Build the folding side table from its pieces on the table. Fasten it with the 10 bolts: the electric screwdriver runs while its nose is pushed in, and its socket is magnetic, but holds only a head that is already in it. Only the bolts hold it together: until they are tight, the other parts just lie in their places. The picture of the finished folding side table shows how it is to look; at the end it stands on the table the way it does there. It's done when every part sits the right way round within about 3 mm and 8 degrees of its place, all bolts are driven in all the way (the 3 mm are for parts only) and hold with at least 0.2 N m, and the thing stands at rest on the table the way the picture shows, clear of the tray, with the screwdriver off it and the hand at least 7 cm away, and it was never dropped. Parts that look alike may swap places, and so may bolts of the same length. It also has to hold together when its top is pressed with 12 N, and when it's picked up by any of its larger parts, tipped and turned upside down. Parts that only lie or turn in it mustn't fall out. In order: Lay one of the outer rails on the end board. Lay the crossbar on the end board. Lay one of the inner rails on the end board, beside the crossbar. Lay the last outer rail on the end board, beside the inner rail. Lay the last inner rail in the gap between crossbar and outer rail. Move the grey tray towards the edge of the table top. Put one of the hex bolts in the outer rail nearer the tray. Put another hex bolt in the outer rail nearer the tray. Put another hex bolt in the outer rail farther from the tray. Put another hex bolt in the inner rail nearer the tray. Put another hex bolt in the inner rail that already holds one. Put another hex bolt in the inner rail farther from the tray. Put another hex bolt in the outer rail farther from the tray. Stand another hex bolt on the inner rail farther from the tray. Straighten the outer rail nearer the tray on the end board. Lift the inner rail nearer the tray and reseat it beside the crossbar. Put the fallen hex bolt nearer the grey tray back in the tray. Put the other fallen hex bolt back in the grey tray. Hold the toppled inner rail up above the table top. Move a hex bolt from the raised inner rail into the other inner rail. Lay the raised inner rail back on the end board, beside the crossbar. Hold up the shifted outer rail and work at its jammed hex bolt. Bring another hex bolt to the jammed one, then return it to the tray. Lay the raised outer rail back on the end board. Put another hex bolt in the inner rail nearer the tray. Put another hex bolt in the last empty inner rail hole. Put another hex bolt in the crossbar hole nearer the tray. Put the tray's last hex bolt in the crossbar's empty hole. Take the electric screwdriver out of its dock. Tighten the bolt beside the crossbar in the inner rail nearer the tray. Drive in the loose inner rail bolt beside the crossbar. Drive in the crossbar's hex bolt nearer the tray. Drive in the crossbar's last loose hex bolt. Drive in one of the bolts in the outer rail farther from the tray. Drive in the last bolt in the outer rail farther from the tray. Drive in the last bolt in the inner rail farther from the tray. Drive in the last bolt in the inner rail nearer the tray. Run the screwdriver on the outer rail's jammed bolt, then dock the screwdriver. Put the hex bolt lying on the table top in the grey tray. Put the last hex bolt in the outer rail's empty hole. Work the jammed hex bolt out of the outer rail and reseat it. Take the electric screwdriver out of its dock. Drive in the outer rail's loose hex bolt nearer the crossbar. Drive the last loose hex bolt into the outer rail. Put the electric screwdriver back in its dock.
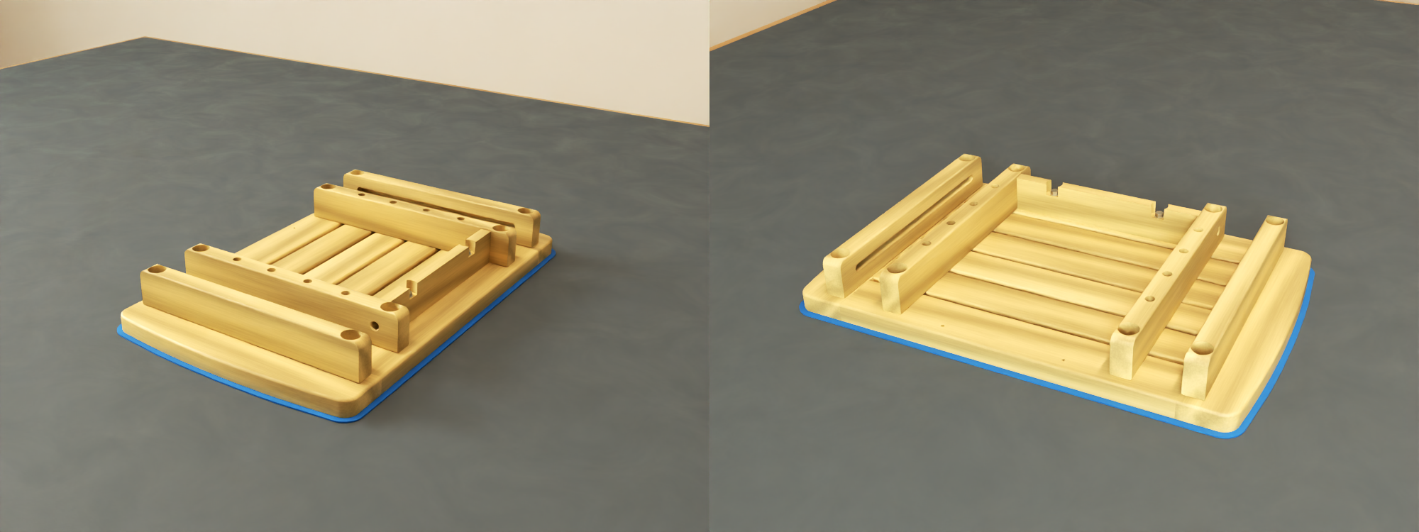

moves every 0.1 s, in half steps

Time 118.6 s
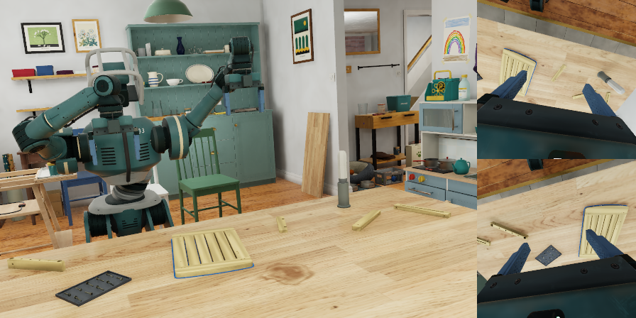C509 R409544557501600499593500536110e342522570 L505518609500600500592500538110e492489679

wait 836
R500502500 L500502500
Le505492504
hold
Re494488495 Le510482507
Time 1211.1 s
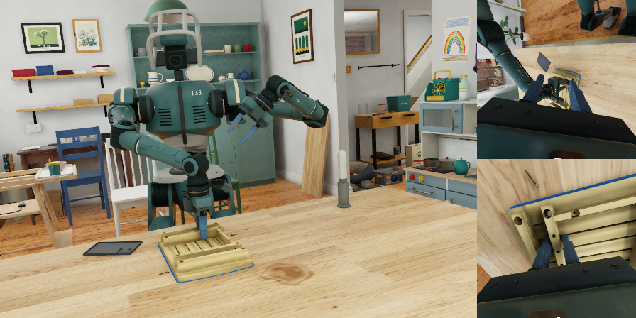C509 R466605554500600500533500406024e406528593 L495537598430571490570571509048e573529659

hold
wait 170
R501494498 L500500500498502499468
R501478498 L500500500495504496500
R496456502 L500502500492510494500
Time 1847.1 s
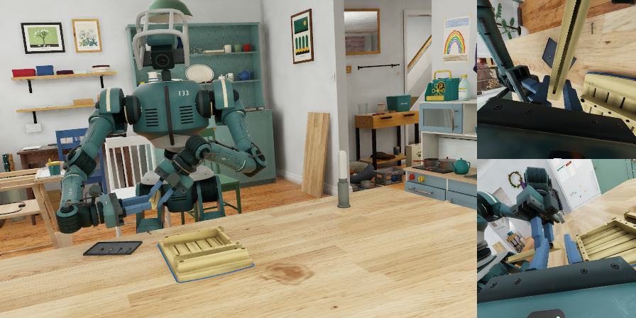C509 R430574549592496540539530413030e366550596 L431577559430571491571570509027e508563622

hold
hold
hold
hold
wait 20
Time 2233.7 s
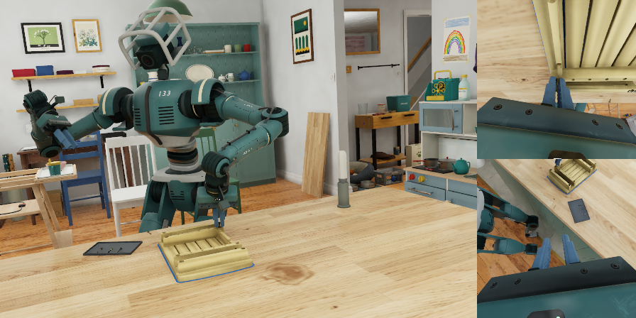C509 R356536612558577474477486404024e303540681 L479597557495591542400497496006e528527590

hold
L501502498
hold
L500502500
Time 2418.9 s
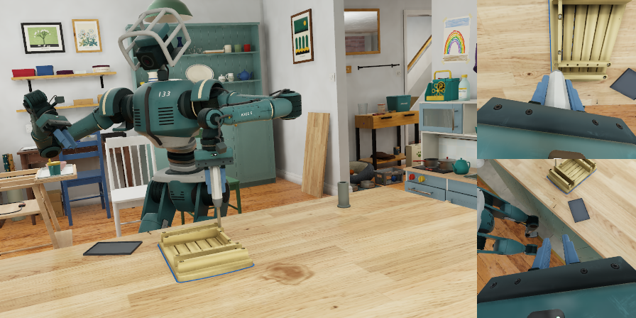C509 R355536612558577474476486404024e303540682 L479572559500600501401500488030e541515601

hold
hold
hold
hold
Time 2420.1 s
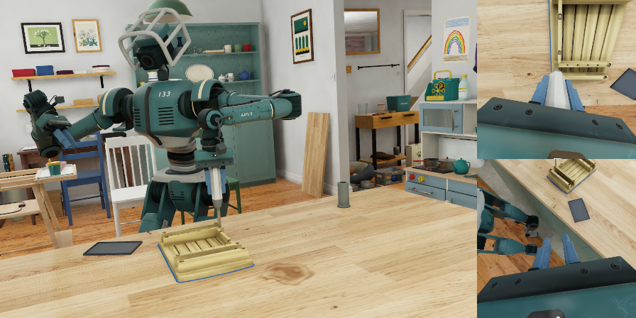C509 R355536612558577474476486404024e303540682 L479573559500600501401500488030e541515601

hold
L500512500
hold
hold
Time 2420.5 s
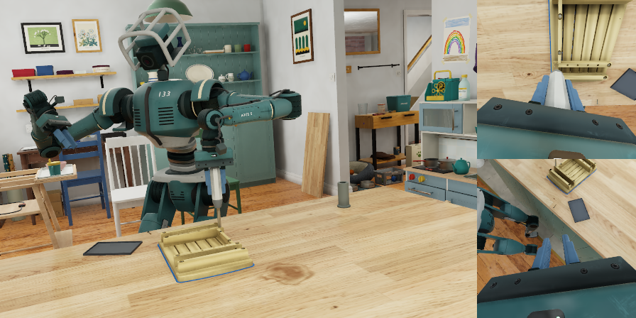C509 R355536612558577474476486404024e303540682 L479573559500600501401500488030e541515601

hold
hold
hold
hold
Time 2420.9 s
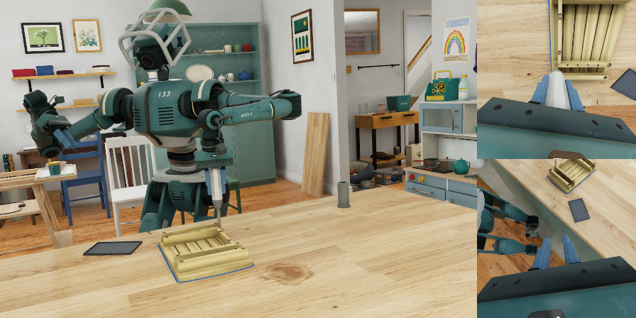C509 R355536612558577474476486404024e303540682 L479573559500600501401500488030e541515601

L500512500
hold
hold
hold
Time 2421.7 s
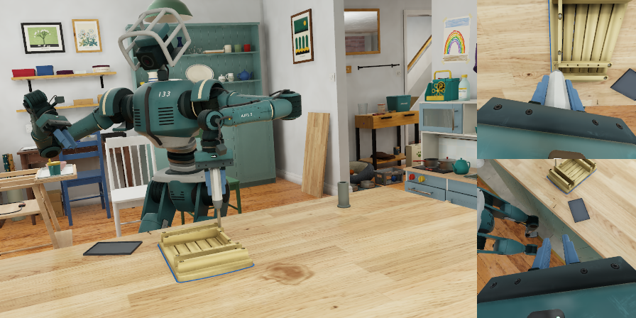C509 R355536612558577474476486404024e303540682 L479573559500600501401500488030e541515601

L500512500
hold
hold
hold
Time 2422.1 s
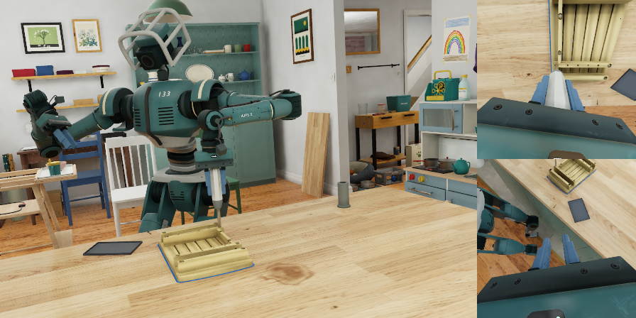C509 R355536612558577474476486404024e303540682 L479573559500600501401500487030e541515601

hold
L500510500
hold
hold
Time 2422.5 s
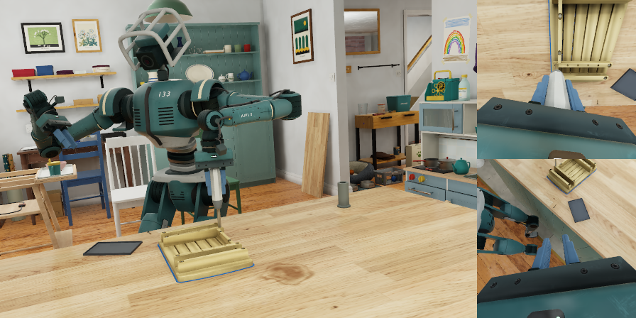C509 R355536612558577474476486404024e303540682 L479573559500600501401500488030e541515601

hold
hold
hold
hold
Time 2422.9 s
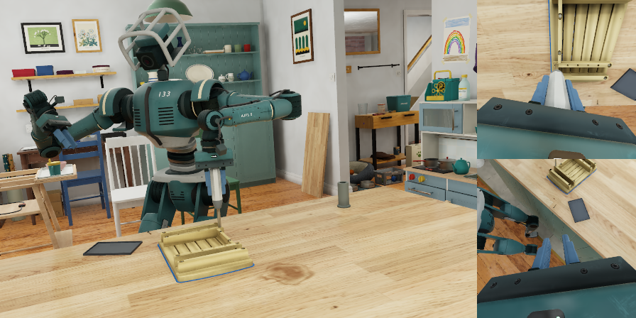C509 R355536612558577474476486404024e303540682 L479573559500600501401500488030e541515601

Le496568509
hold
L502512501
hold
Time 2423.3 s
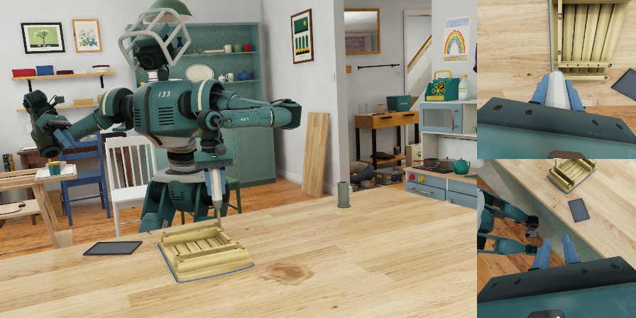C509 R355536612558577474476486404024e303541681 L479573559500600501401500488030e540523602

hold
L500506500
L500500500
L500492500
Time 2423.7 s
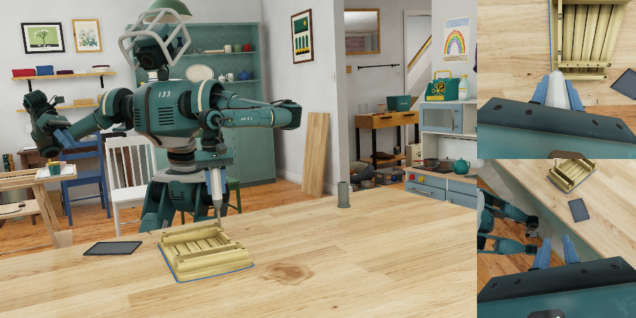C509 R355536612558577474476486404024e303541681 L479572559500600501401500488030e540523602

L500488500
L500482500
L500472500
L504474495
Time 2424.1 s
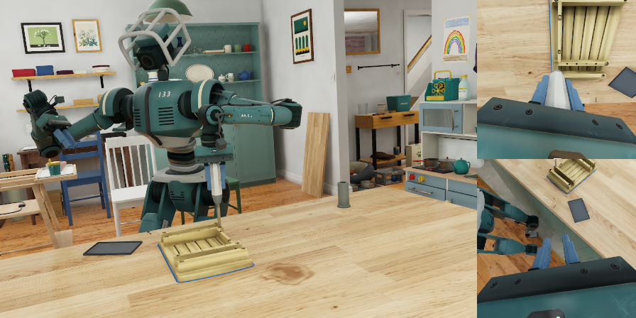C509 R355536612558577474476486404024e303541681 L479569559499600501401499488030e540522602

L506478485
L513480467
L518482446
L524486433
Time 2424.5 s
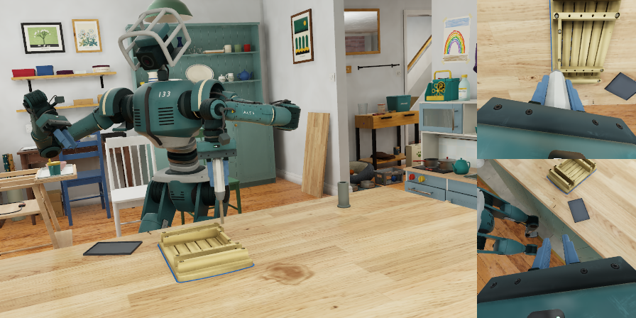C509 R355536612558577474476486404024e303541681 L483565550499600501401499488030e539523600

L525490424
L528494421
L528498421
L526502422498500499500
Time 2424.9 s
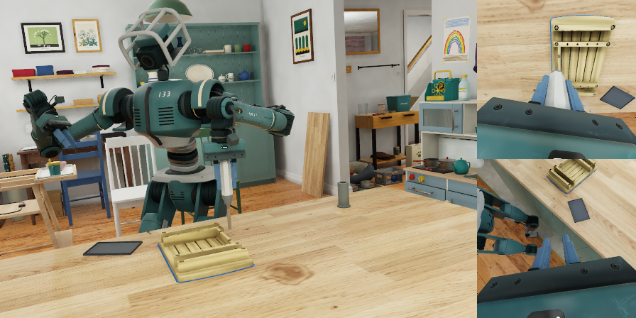C509 R355536612558577474476486404024e303541681 L489564533499600502401499488030e532527594

L523504427
L516506442
L513508462
L509508479
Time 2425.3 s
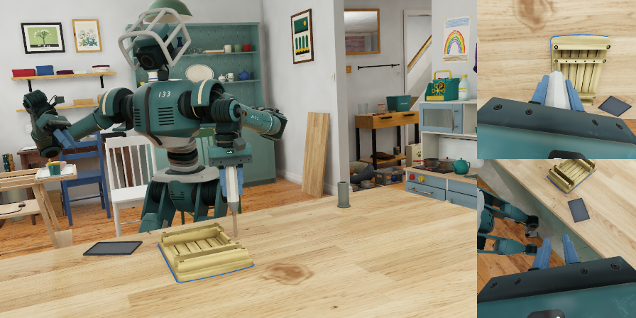C509 R355536612558577474476486404024e303541681 L493566522500600501401500488030e525528588

L504504491498500499500
hold
hold
hold
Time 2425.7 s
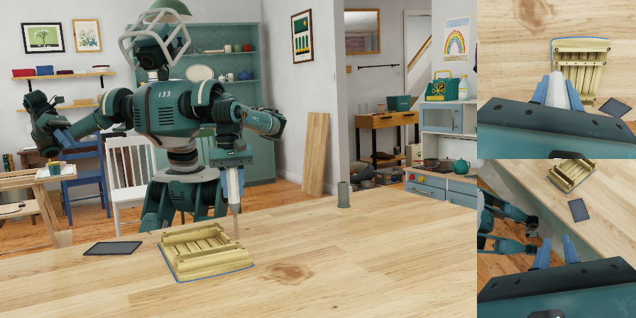C509 R355536612558577474476486404024e303541681 L493566522500600501401500488030e525528588

hold
hold
hold
hold
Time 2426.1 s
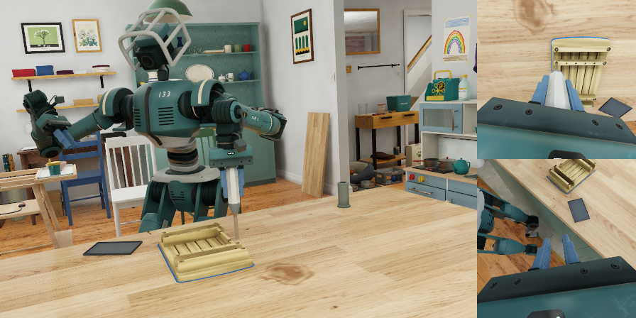C509 R355536612558577474476486404024e303541681 L493567522500600501401500488030e525528588

hold
hold
hold
hold
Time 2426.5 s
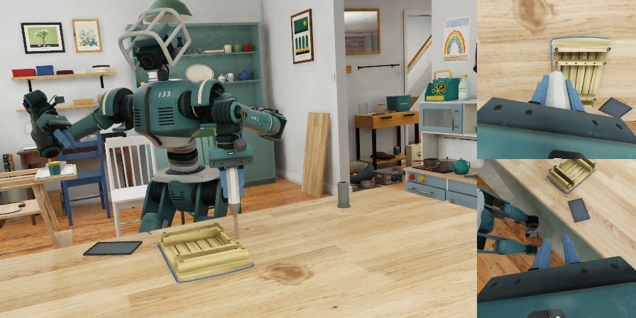C509 R355536612558577474476486404024e303541681 L493567522500600501401500488030e525528588

hold
hold
hold
hold
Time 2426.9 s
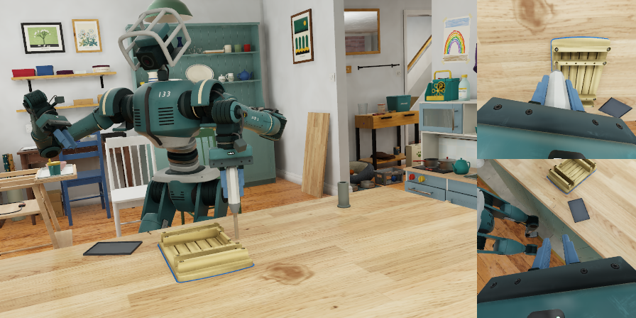C509 R355536612558577474476486404024e303541681 L493567522500600501401500488030e525528588

hold
hold
hold
hold
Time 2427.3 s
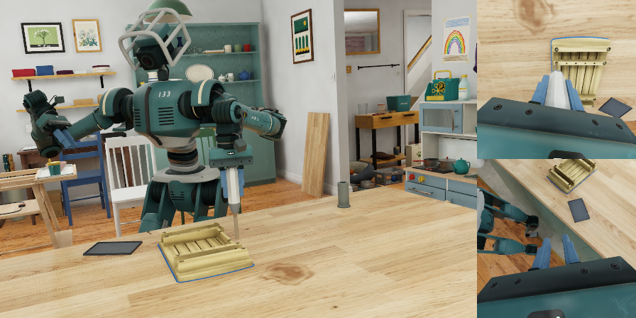C509 R355536612558577474476486404024e303541681 L493567522500600501401500488030e525528588

hold
hold
hold
hold
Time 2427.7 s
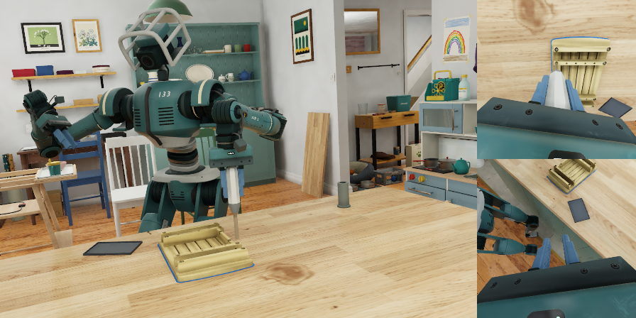C509 R355536612558577474476486404024e303541681 L493567522500600501401500488030e525528588

hold
hold
hold
hold
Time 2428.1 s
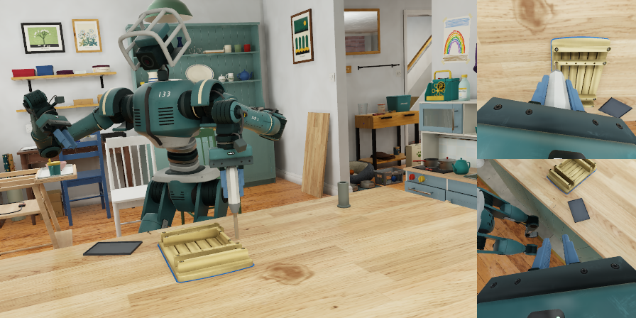C509 R355536612558577474476486404024e303541681 L493567522500600501401500488030e525528588

hold
hold
hold
hold
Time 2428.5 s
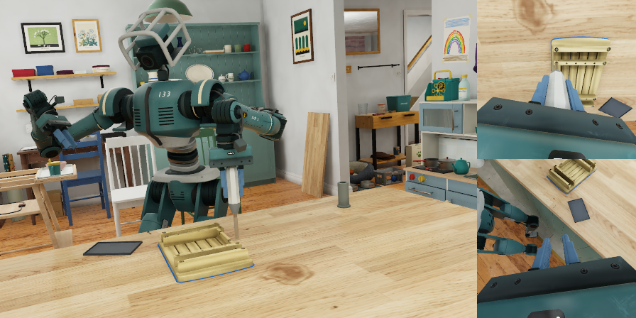C509 R355536612558577474476486404024e303541681 L493567522500600501401500488030e525528588

hold
hold
hold
hold
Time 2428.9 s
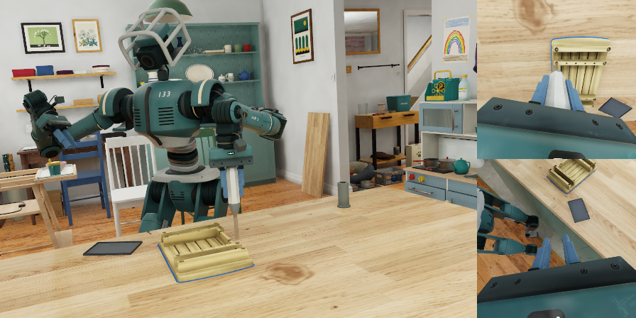C509 R355536612558577474476486404024e303541681 L493567522500600501401500488030e525528588

hold
hold
hold
hold
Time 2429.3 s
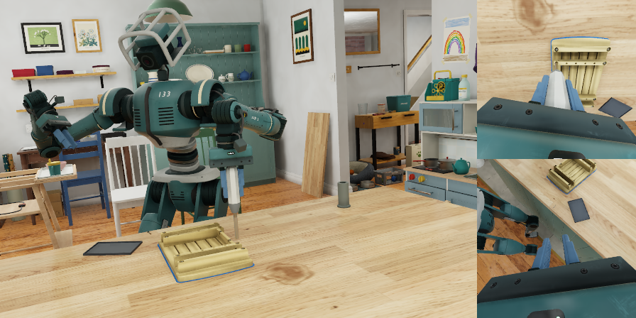C509 R355536612558577474476486404024e303541681 L493567522500600501401500488030e525528588

hold
hold
hold
hold
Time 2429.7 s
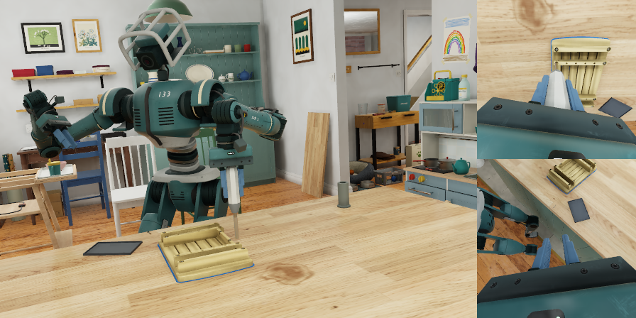C509 R355536612558577474476486404024e303541681 L493567522500600501401500488030e525528588

hold
hold
hold
hold
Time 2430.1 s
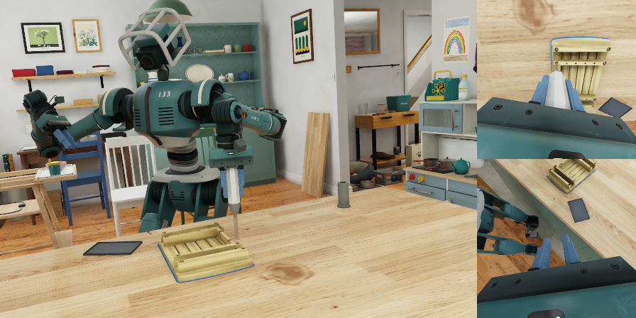C509 R355536612558577474476486404024e303541681 L493567522500600501401500488030e525528588

hold
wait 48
L499504502
L500510503
L500512503
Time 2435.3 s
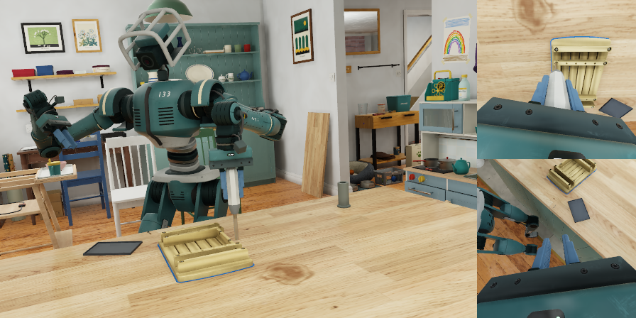C509 R355536612558577474476486404024e303541681 L493568522500600501401500488030e525529588

L499512502502500501500
L500512500
L500512500
L500510500
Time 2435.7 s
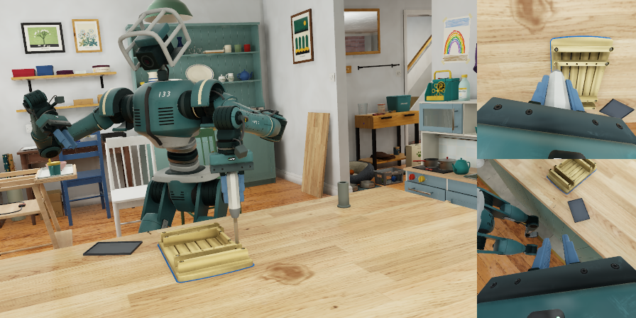C509 R355536612558577474476486404024e303541681 L493570522499600501401500488030e525530588

L499514502
hold
L499510502
L499512502
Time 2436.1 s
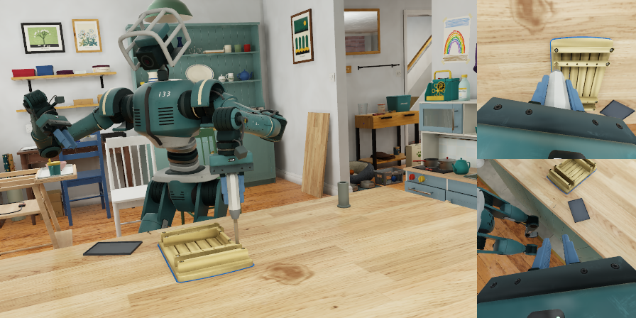C509 R355536612558577474476486404024e303541681 L493571522500600500401500488030e525530588

hold
L500510500
L499512502
hold
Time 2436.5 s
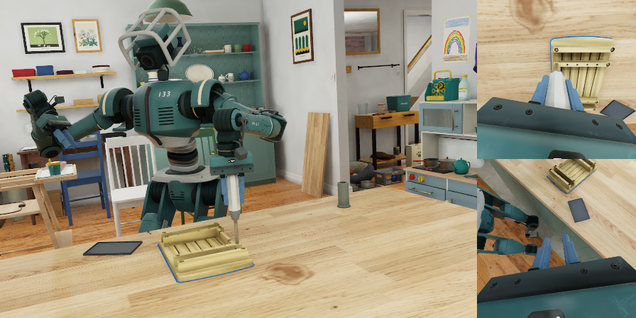C509 R355536612558577474476486404024e303541681 L493572522500600501401500488030e525530588

L500512500
L500512500
hold
L499512502
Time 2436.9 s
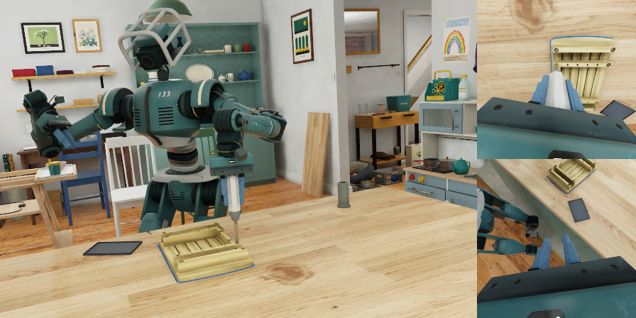C509 R355536612558577474476486404024e303541681 L493572522500600501401500488030e525530588

L499514502
hold
hold
L500514500
